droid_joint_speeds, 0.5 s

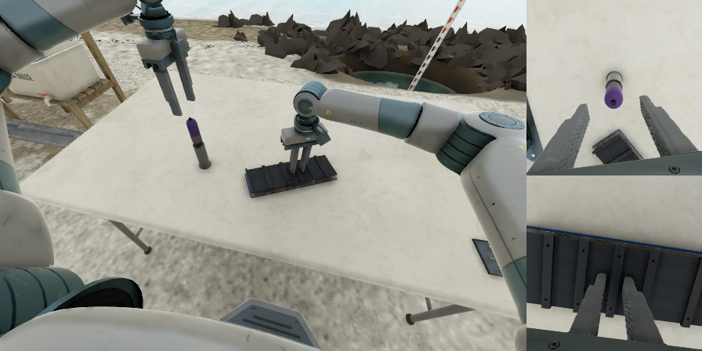R joints 84 12 -91 87 -96 87 -134, 618 18 800, 0 0 -100, -48 88 0, 24. L joints 106 56 -89 99 101 -102 -45, 588 369 1014, -1 0 -100, 100 1 -1, 70. Torso joints 607. Base. Head 14 50. Camera 131 21 1327, 62 16 -77, 24 -97 0

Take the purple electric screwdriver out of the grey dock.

[0.11, 0.27, 0.08, 0.32, 0.10, 0.11, 0.41, 0.70, 0.00, 0.00, 0.00, 0.00, 0.00, 0.00, 0.00, 0.45, 0.000, 0.000, 0.000, 0.000, 0.00, 0.00]
